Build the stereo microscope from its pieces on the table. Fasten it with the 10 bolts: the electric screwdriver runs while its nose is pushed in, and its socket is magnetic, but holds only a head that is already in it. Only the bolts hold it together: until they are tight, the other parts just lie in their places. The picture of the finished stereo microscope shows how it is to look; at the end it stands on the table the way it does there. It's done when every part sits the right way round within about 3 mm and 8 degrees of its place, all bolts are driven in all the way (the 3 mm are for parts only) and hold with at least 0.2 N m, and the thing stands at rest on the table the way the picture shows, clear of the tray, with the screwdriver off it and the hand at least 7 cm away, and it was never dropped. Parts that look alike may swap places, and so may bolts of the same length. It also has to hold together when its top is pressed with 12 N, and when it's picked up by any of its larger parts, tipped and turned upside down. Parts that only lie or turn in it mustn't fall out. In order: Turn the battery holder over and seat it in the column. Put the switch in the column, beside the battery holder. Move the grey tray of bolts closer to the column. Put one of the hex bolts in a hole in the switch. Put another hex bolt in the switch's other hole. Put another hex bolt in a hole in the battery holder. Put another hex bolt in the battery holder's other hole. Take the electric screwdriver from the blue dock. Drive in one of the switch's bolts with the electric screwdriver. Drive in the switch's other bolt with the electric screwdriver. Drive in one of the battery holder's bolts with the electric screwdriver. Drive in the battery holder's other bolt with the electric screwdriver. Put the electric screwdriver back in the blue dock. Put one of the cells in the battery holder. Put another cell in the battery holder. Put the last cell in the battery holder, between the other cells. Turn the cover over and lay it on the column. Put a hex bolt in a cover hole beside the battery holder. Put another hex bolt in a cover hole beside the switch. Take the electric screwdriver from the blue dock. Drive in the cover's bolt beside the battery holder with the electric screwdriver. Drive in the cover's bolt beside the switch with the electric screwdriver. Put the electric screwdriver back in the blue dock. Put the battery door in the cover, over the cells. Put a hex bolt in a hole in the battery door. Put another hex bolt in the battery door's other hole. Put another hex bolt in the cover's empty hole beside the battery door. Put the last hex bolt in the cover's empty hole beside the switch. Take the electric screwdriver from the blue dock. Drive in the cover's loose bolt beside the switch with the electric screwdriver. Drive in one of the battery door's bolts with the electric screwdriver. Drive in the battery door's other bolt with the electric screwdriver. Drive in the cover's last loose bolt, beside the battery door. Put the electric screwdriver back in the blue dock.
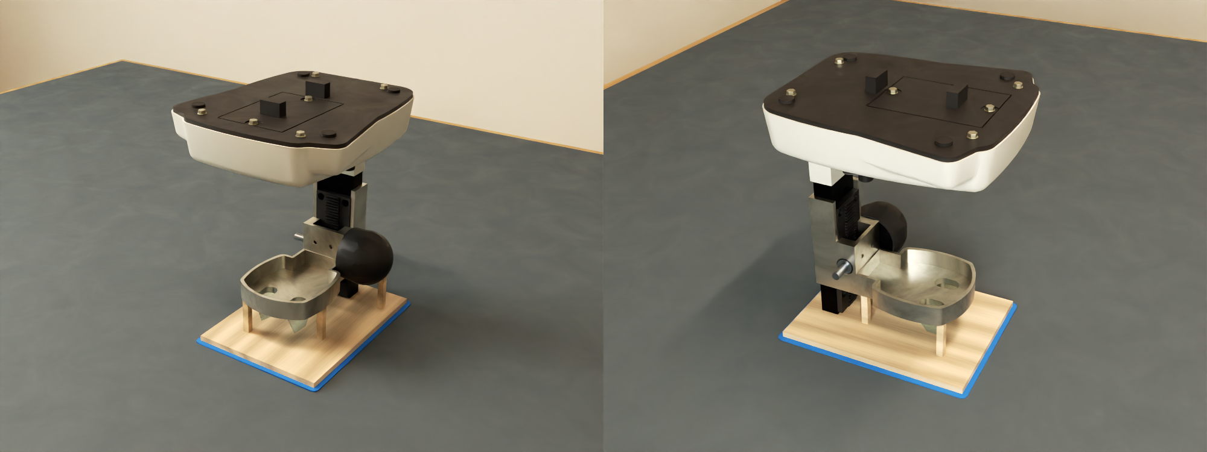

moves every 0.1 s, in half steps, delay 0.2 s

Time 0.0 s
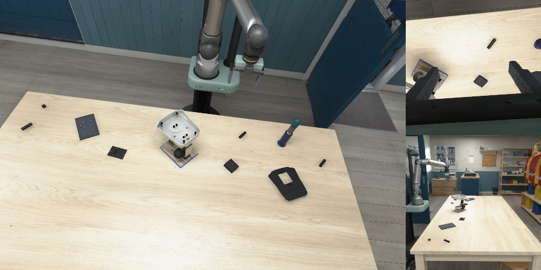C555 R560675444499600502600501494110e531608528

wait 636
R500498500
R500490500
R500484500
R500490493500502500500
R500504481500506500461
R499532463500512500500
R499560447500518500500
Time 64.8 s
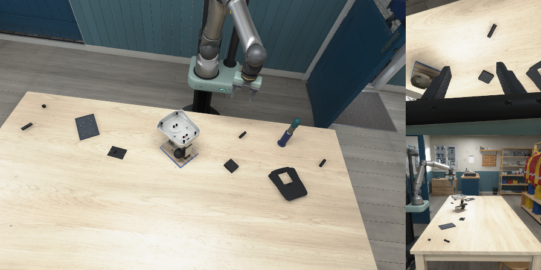C555 R560689429499600503597501477071e533612512

R499582436497522499500
R499582436500522500500
R502582436500522500500
R499582436497524499500
R499582436497524499500
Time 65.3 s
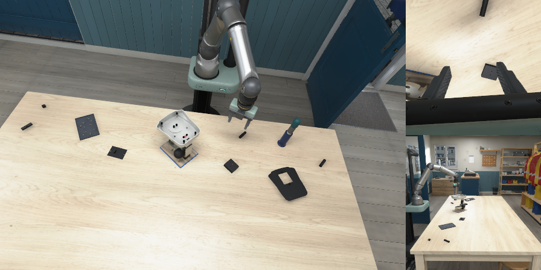C555 R560712411500600503590502457071e537622492

R501584434498522501500
R501586434500522500500
R500582437499522498500
R499576440497520499500
R501556455498514501500
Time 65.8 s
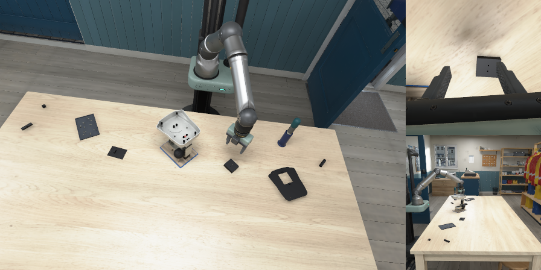C555 R560736393500600503579502438071e541639472

R501534474498508501500
R499514487497504499500
R500506496499502498500
hold
R500498500
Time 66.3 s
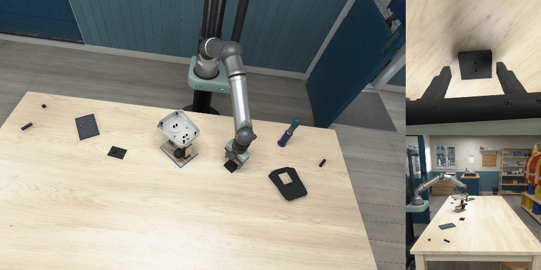C555 R560749383500600502571501429071e543652462

hold
hold
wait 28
R499504498
R501508497
R500518496
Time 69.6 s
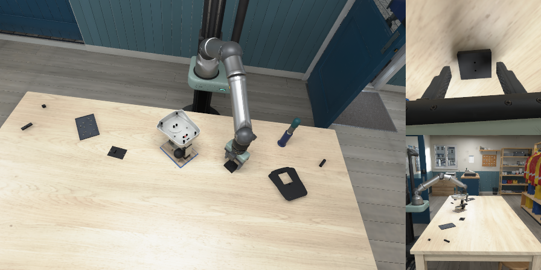C555 R560749383501600502570501429071e543651462

R500526496
R498528497
R499522498
R500514500
hold
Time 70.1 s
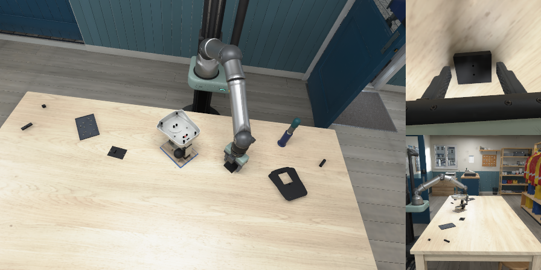C555 R560755382501600502570501429071e543655460

R500502500
R500502500500502500460
R500502500500502500460
R500500500500500500460
R500500500500500500490
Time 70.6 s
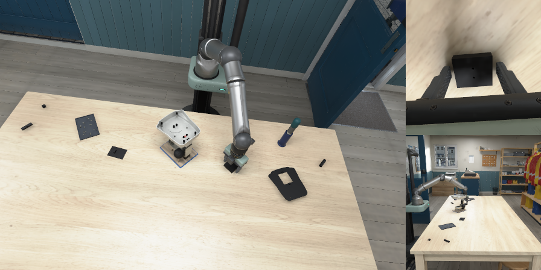C555 R560756382501600502570501428056e544656460

R500500500500500500490
R500500500500500500490
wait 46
R500498500
R500496500
R500494500
R500490500
R501488502
R501488509
